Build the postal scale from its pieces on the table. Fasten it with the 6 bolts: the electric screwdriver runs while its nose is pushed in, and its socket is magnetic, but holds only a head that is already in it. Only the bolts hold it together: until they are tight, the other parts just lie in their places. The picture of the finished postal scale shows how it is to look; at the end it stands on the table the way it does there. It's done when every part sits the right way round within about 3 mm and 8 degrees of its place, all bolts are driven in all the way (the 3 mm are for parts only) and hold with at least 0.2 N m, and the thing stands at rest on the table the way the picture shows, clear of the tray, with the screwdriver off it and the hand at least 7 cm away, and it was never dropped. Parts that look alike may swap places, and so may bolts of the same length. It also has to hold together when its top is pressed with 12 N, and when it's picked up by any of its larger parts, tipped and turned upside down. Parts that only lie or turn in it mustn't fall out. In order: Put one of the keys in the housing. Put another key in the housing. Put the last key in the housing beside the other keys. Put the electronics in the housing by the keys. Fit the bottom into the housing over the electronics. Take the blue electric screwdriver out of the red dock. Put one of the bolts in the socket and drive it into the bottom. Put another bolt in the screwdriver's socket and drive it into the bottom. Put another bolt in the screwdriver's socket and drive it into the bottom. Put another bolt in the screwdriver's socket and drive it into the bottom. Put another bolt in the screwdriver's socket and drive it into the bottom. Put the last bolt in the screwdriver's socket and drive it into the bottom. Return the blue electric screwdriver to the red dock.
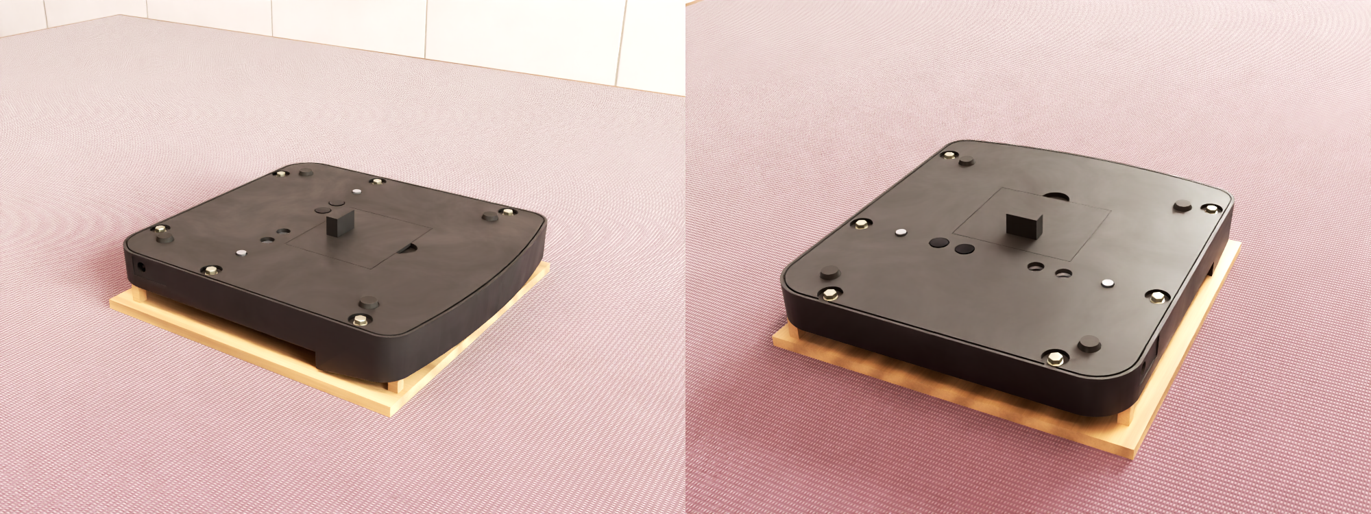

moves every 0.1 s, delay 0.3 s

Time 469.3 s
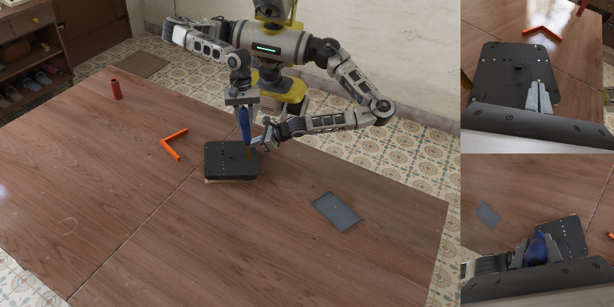C544 R513683472517593466402520506030e447634542 L521726493424561521527500596002e633681489

R478502518498506487500 L499503476498506496500
R491506509499503493500 L496497489499503498500
R500506502500501497500 L496494498
R502504500 L498496500
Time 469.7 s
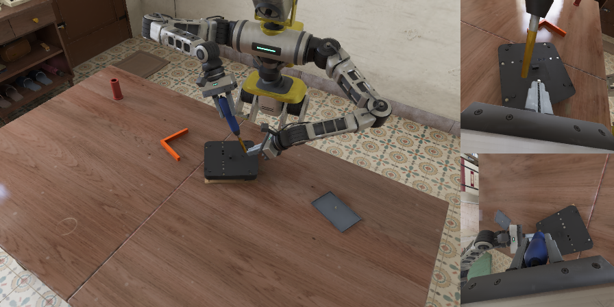C544 R499682483535583457412545517030e430642560 L521726478432567530539499592002e626681485

L500498500
hold
hold
hold
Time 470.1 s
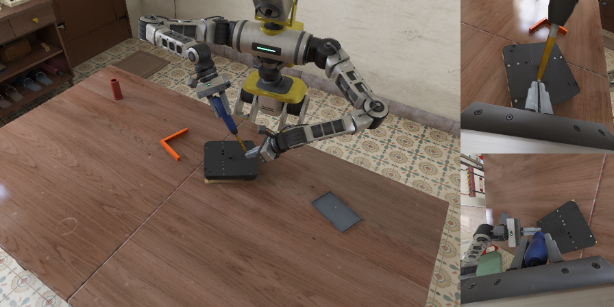C544 R499684484538582457415549518030e429643561 L520724477433568530541499591002e624680484

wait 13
L499499500
L499498500
L499498500
L499497500
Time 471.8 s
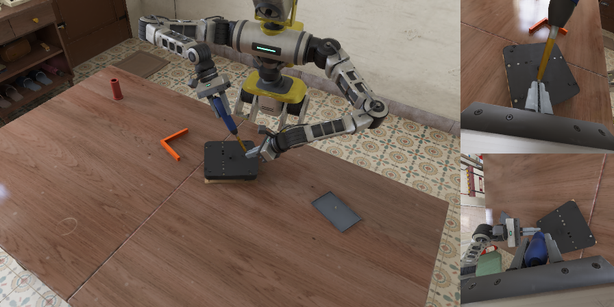C544 R499684484538582457415549518030e429643561 L520723477433568530541499591002e624680484

L498496500
L497494500
L496493501
L496492502
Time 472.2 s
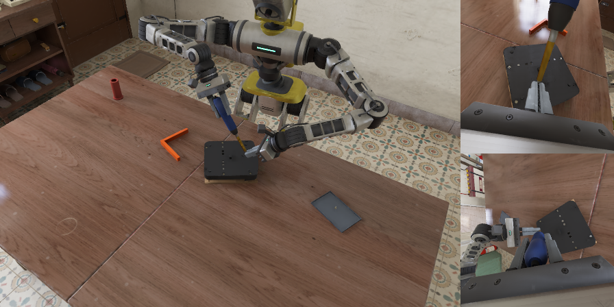C544 R499684484538582457415549518030e429643561 L519722477433568530541499591002e624680484

L496493502500500501500
L496493502
L496493501
hold
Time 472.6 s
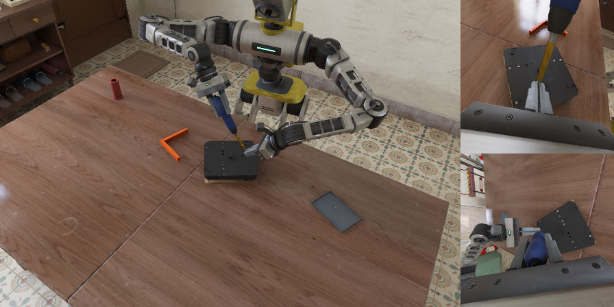C544 R498683484538582457415549518030e429643561 L519721477434569530540499591001e623679483

hold
L497495501
hold
L497495501500500501500
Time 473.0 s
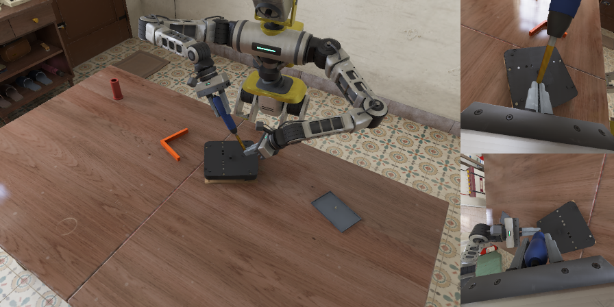C544 R498683484538582456415549518030e429643561 L518720477434569530541499591002e623679483

hold
L497495501
hold
hold
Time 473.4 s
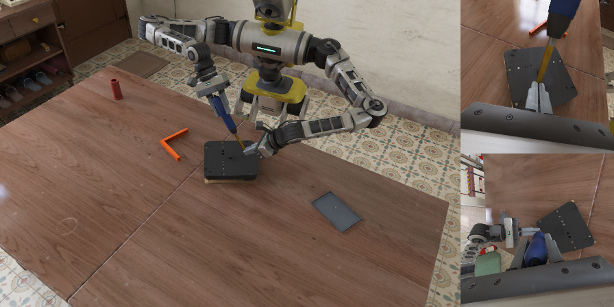C544 R498683484538582456415549518030e429643561 L518720477434569530541499591001e623678483

hold
R503502499 L496497501
hold
R500499500500500500500 L501500501500500500500
